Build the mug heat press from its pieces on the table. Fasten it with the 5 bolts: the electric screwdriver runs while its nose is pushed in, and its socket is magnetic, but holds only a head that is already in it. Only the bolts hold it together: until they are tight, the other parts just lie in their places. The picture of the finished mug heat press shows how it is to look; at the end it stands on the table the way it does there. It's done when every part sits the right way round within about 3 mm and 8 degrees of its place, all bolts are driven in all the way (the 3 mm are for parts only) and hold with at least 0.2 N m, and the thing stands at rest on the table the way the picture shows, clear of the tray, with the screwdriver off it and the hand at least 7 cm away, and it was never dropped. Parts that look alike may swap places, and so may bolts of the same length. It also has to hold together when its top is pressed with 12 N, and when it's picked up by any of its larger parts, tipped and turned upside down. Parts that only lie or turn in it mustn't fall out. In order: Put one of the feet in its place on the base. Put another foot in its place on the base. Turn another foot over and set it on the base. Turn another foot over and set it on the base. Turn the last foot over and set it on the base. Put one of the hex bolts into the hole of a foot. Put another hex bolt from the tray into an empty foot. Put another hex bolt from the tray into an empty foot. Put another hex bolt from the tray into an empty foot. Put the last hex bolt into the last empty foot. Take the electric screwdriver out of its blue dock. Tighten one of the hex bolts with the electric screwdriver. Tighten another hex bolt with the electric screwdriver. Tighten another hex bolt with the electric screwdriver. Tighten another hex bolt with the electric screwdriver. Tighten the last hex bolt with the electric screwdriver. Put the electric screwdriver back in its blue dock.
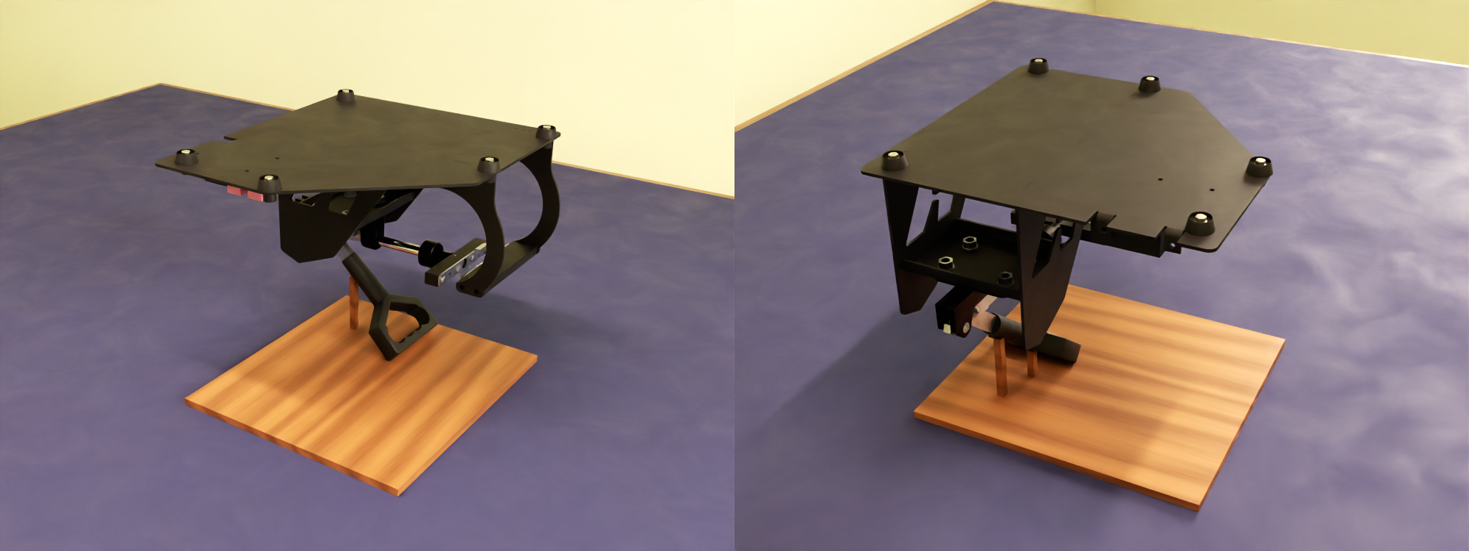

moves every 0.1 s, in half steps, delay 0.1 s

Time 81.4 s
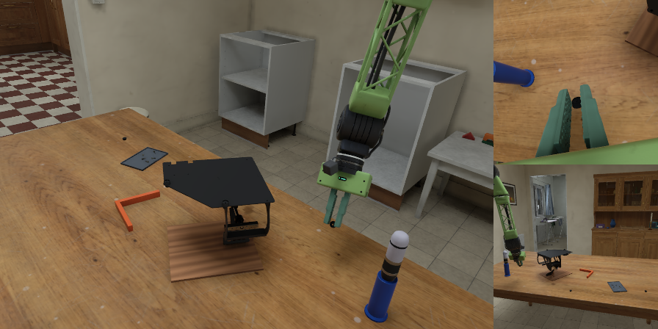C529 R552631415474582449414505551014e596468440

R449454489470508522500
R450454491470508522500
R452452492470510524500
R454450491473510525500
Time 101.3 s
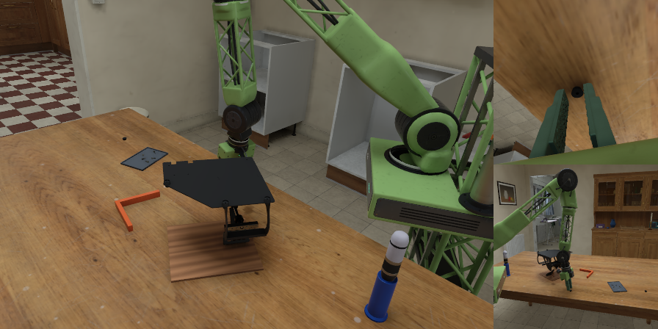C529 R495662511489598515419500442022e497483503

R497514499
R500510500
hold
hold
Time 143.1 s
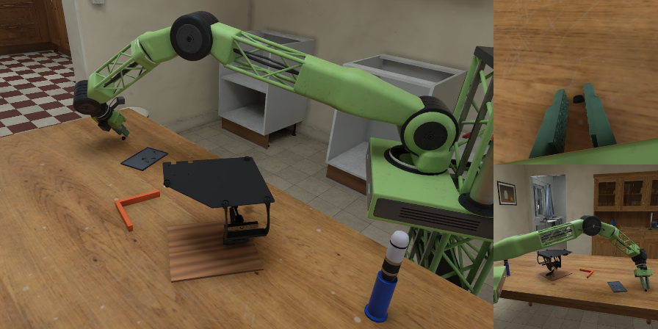C529 R387658584524584549591498459022e468545527

R499506498467500514500
R499504498468500516500
R500506500468500516500
R500506500468500516500
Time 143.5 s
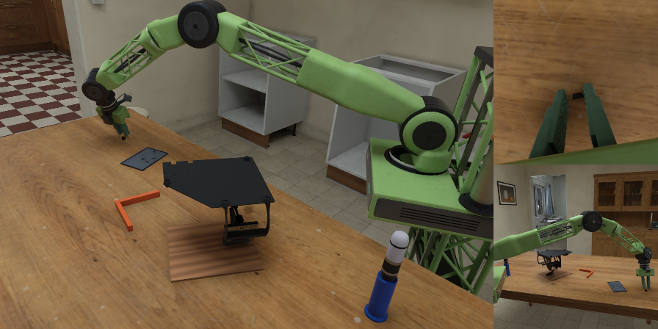C529 R387659583515594530591499458022e471540533

R499504498468502516500
R501504497468502516500
R501504497467500514500
R499502498467500514500
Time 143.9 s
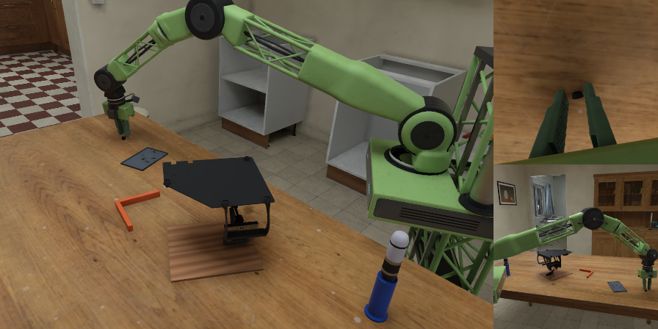C529 R387660582504600507591500458022e476536542

R497504497471500515500
R499502498475502513500
R501504497482502509500
R502506499489500506500
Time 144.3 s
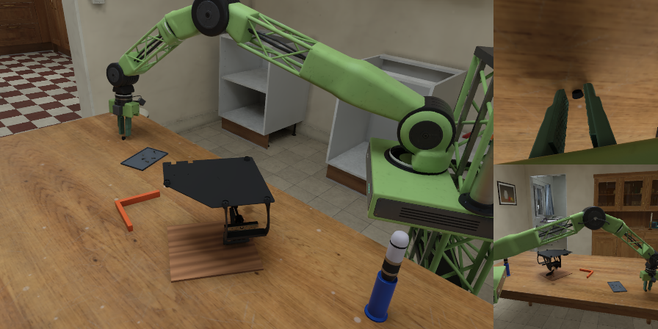C529 R386660582493599486590500457022e479535550

hold
R499500498498500501500
hold
hold
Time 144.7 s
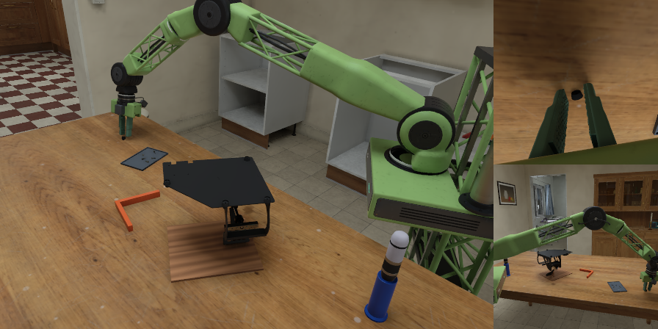C529 R387661581491598482590501457022e480536552

hold
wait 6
R500502500
R500508500
R500514500
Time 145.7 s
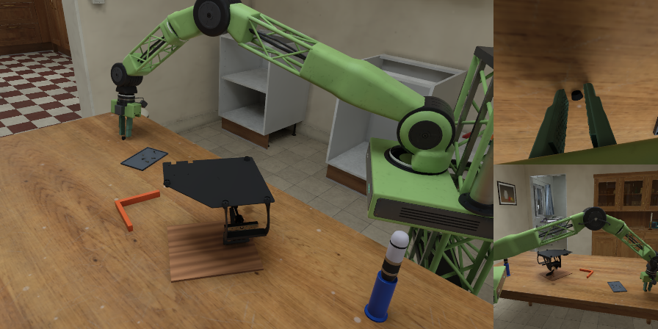C529 R387662581491598482590501457022e480536552

R500516500
R500512500
hold
R500502500
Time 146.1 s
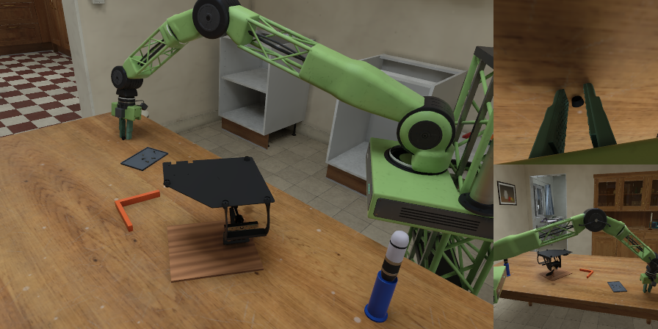C529 R387664581491598482590500457022e480538552

R500500500500500500489
R500502500
hold
R500502500500500500495
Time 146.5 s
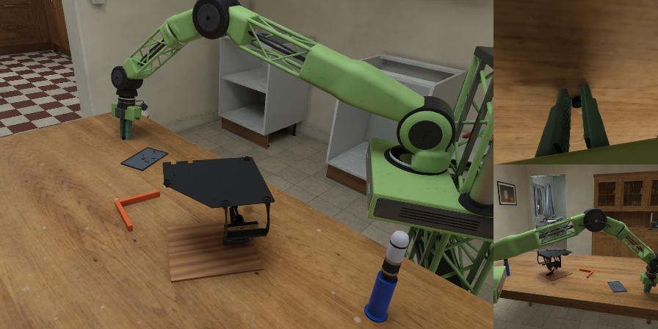C529 R387665581491598482590500457015e479538552

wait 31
R500500500
R501492497499500498500
R506482493499502496500
R515472477500508489500
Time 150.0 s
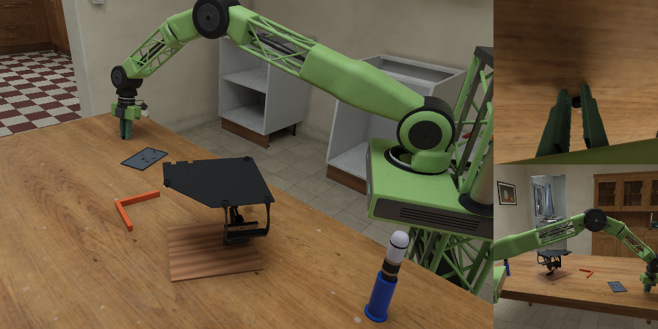C529 R387663581492598481590499456014e480537552

R525466459500514483500
R532466443500518477500
R541470438500520472500
R544478433502522470500
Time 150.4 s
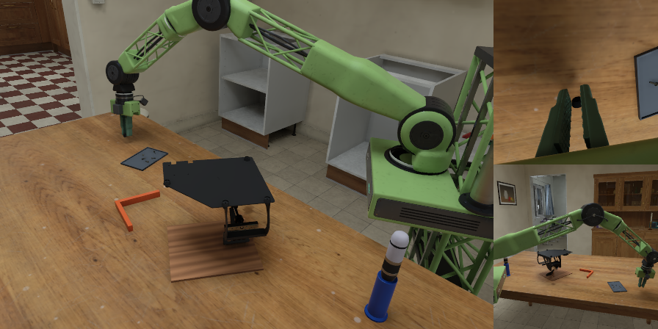C529 R393657571503598482584488447014e480531547

R544476433503522469500
R545476430503520469500
R544474428503520469500
R548470427503522469500
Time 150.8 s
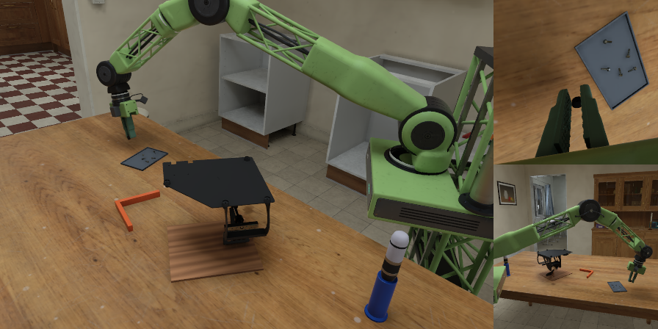C529 R404650554524595482568470432014e478524535

R549468424503522469500
R548466423503520469500
R548466421502520470500
R547464419501520468500
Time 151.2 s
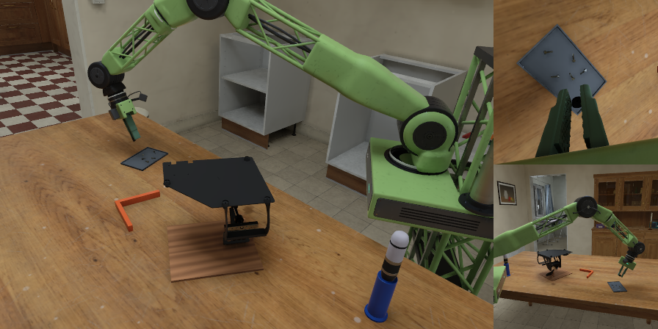C529 R415643538542589480548460422014e478520525

R547464419501522468500
R543466420502522470500
R542466423502522470500
R542468423503522469500
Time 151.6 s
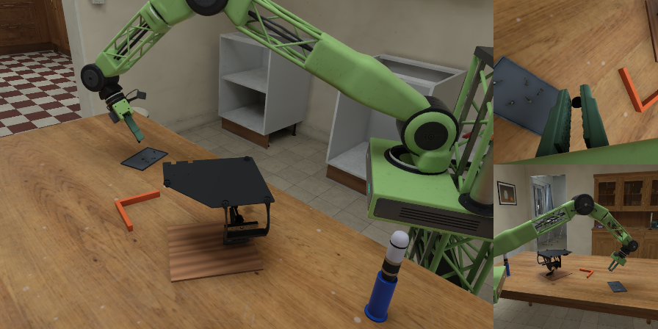C529 R424635520557578473525453415014e477517517

R544468422503520469500
R544466422503520469500
R542466423503520469500
R540466424503520469500
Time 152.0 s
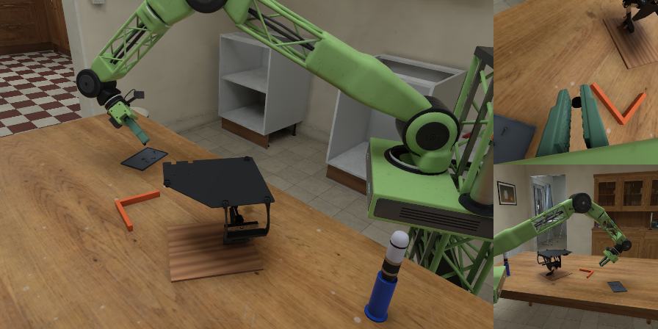C529 R434628503568565467501453412014e477514510

R541466421505520468500
R542466423505520466500
R541464421503518467500
R539464420503518469500
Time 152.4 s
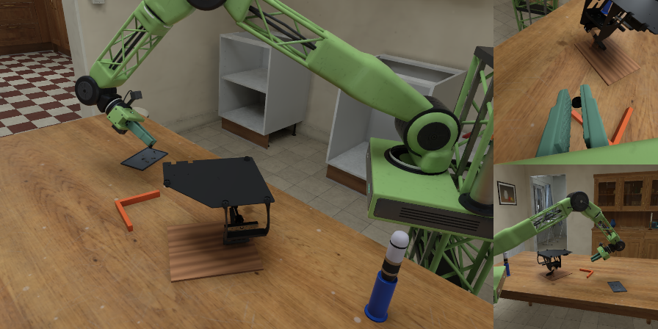C529 R442621488576551460481459411014e477512504

R538464418503520469500
R537466420503520469500
R536468423503520469500
R534468424503522469500
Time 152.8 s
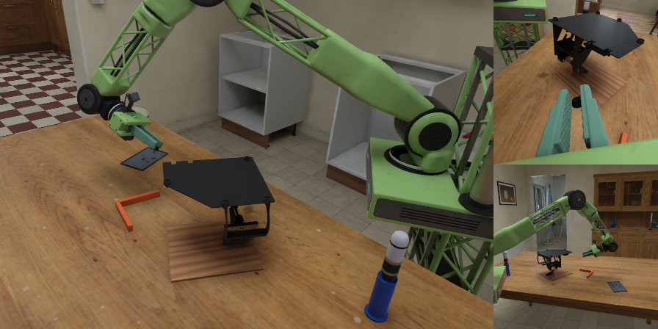C529 R450613471580535451460469414014e478509497

R532470424503522469500
R530472430503520469500
R526476431503520469500
R525482433504520471500
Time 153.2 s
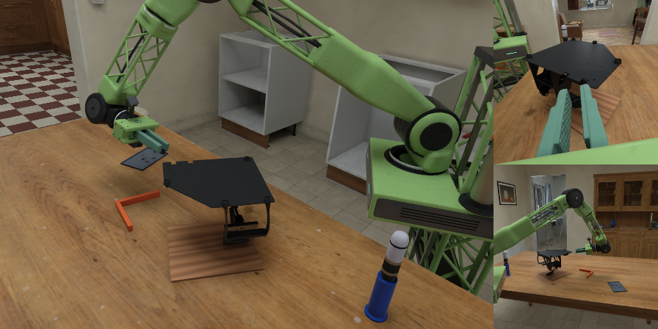C529 R457606453577516438440485421014e479506490

R523486440504518471500
R518496455504514477500
R512506468503508484500
R506510481501504491500
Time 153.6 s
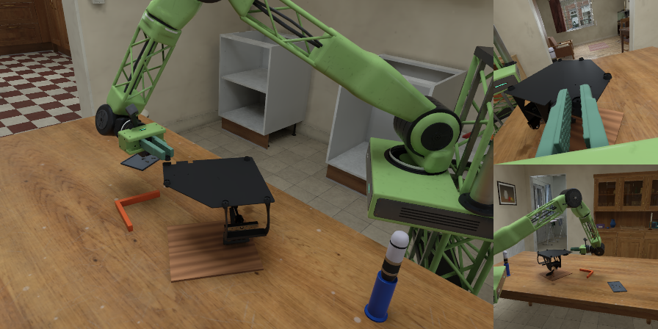C529 R461605443572505431431499427014e479507486

R503512490500502496500
R502508499
hold
hold
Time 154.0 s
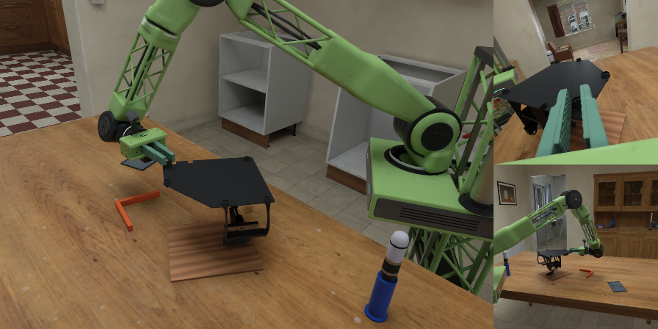C529 R462607442572504431431500428014e478508486

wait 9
R500502500
R500504500
R500504500
R500502500500500500514
R500502500500500500508
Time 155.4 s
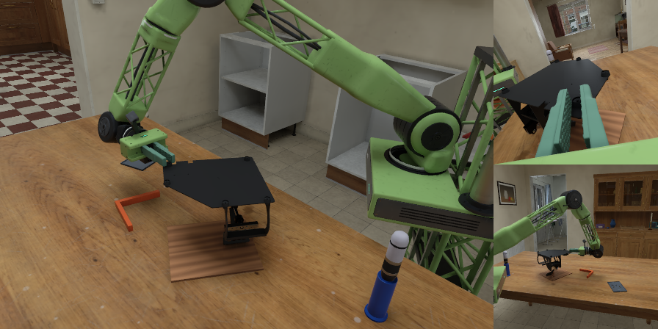C529 R462608442572504431431500428014e478509486

hold
hold
hold
hold
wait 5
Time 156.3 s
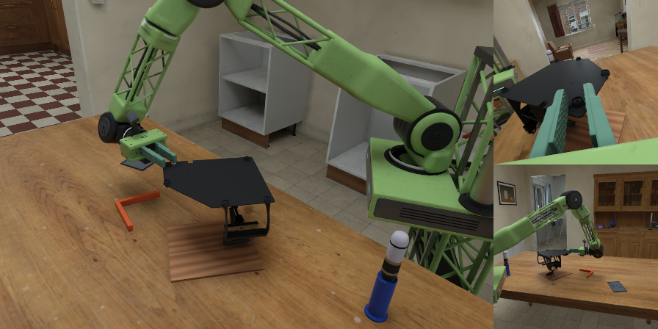C529 R462608442572504431431500428022e478509486

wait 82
R500494500
R500484500
R491480512506502504500
R479488529513506512500
R468502546520508518500
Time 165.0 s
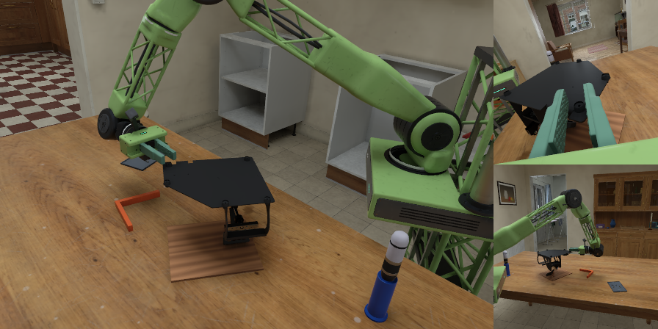C529 R461605442571506430430501428022e479506486

R461520555525508521500
R456532561527508520490
R456536567527508522500
R460540572527506522500
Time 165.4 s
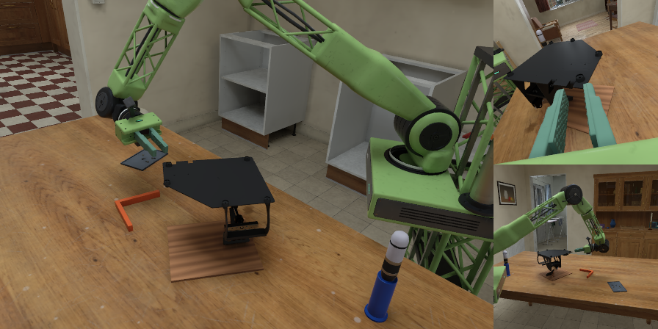C529 R452610456564531429425503433016e483501497

R462544578529506521500
R462548582531506521500
R465548585531504521500
R465550583530504519500
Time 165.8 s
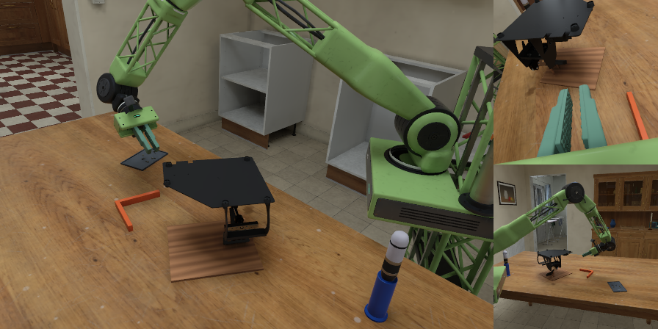C529 R443620473554555436422505438012e485499505

R465550583530504519500
R466548583531504521500
R466546583532506522500
R465546585530506523500
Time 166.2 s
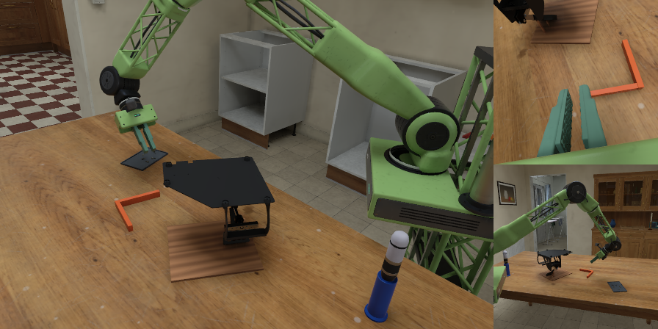C529 R436631492543575449419507442012e486499511

R462548588529506521500
R461550591531504521500
R463550590531504521500
R463548590531506521500
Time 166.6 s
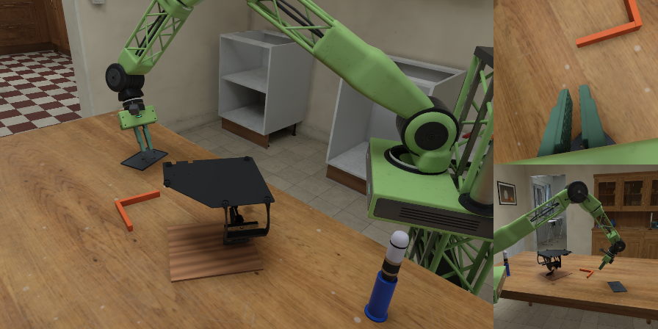C529 R429640509530588463416506446012e486500516

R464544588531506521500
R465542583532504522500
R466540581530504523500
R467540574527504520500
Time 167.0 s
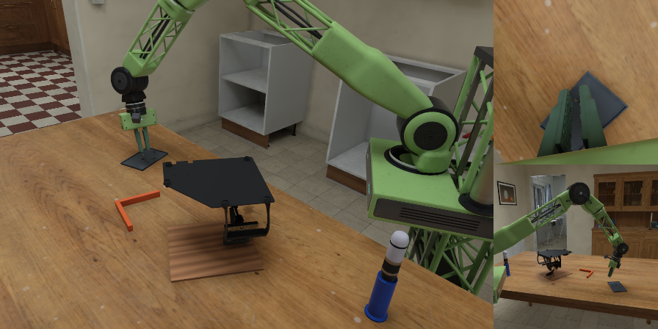C529 R420651530513598486413504451012e486503522

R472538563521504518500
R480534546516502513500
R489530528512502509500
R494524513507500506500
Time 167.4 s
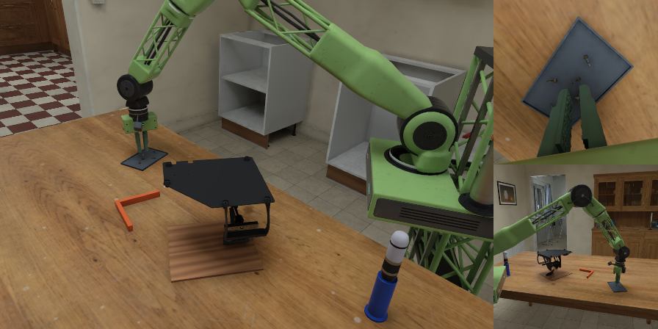C529 R414659543502600499411501454012e484507525

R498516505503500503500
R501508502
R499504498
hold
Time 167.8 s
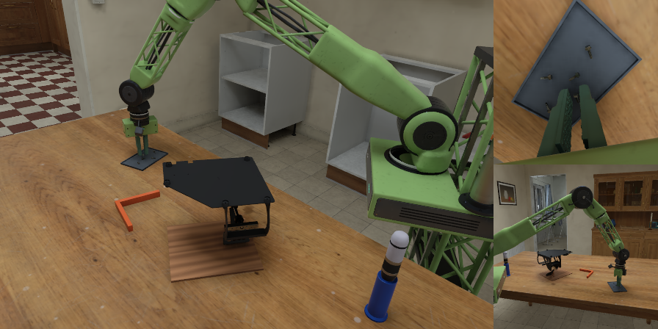C529 R414662544500600502411501454012e484508525

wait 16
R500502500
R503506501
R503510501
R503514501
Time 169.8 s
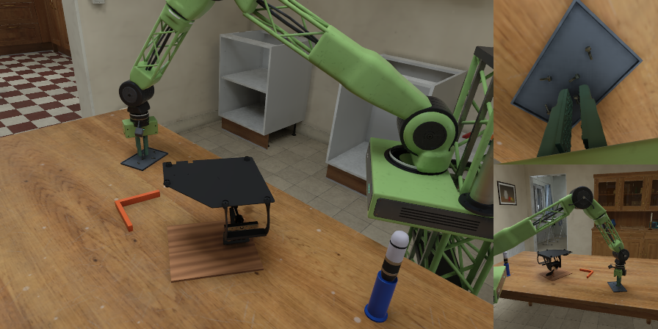C529 R414663544500600502411501454012e483509525

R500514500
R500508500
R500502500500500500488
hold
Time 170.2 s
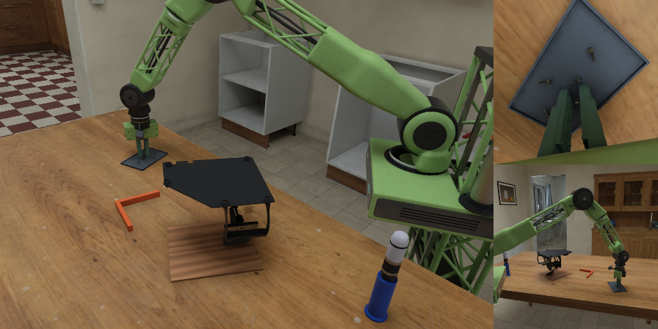C529 R414665544500600502411501454012e483510525

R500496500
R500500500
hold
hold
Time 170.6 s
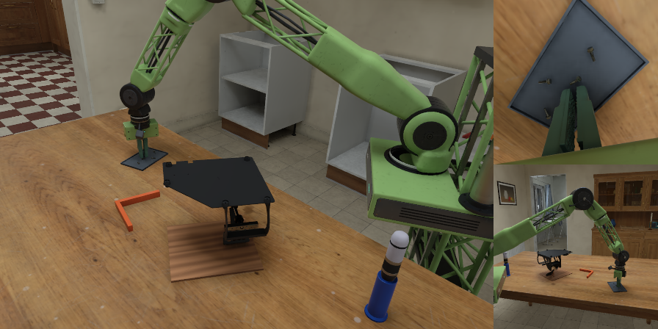C529 R414665544500600502411501454006e483510525

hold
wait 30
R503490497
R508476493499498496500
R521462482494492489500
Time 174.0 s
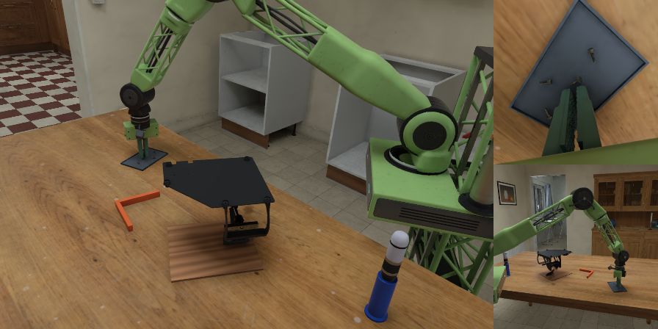C529 R415662543501600501411501454006e484508525

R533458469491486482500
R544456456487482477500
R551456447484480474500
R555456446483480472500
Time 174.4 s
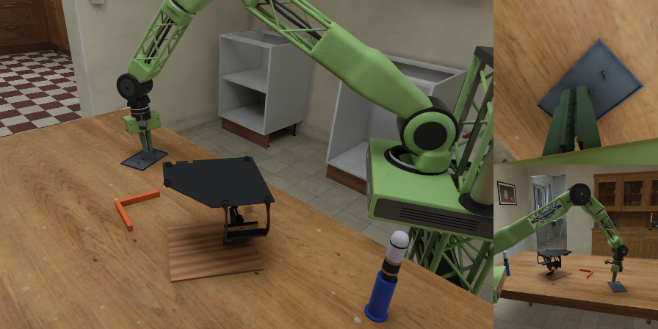C529 R424653534516598493419509442006e486502521

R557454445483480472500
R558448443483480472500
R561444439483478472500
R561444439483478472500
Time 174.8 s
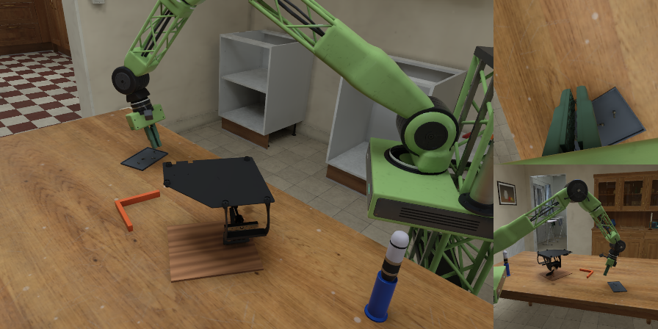C529 R437641522537592486432516429006e488497515

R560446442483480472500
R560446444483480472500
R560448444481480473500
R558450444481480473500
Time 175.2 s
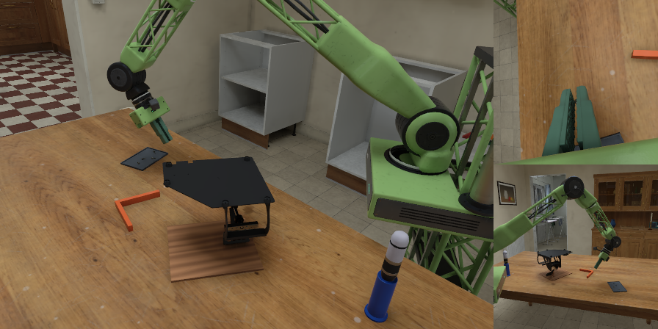C529 R448631511553583483445519419006e490494510

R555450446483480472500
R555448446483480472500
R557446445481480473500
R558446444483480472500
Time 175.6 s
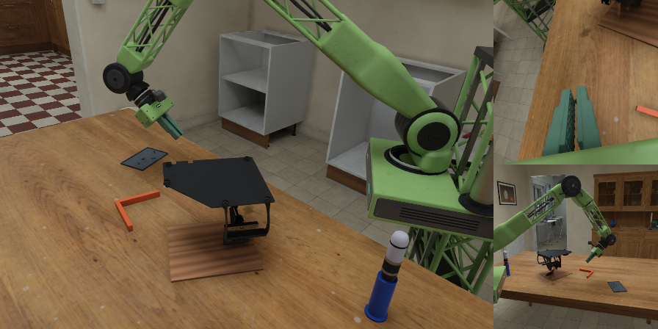C529 R461620499571568483462516409006e491491503

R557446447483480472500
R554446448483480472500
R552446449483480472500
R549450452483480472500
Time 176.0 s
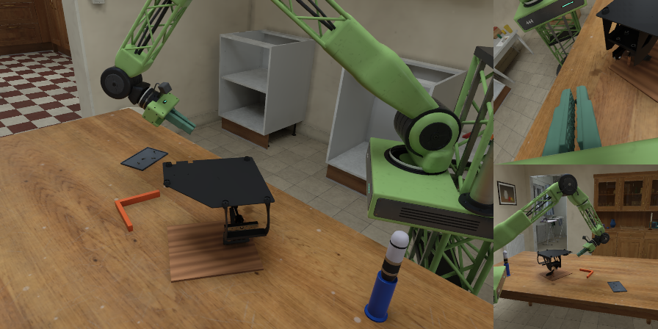C529 R474606486586549488481509402006e492487491

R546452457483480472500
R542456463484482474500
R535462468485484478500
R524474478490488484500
